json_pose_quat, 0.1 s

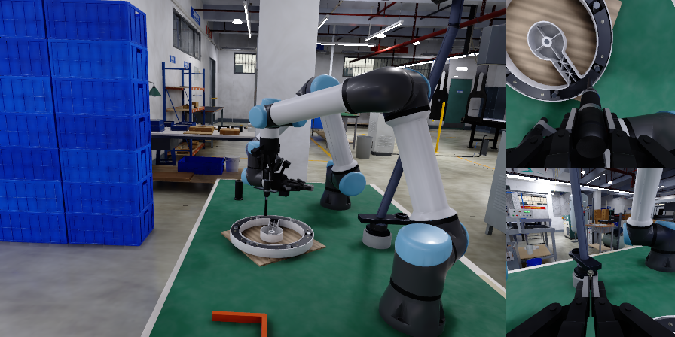R 255 -122 175, -87 50 0, 50 87 0, 2. L 417 -125 223, 1 -1 -100, 77 -64 1, 29. Camera 462 1150 542, 1 -97 -23, -100 -2 3
{"right": {"position": [0.255, -0.122, 0.175], "rotation": [0.682, -0.183, -0.684, -0.180], "gripper": 0.002}, "left": {"position": [0.417, -0.125, 0.223], "rotation": [0.007, 0.905, 0.425, 0.000], "gripper": 0.029}}

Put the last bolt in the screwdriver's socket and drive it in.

{"right": {"gripper": 0.000}, "left": {"position": [0.415, -0.123, 0.221], "rotation": [0.002, 0.905, 0.426, 0.000], "gripper": 0.000}}
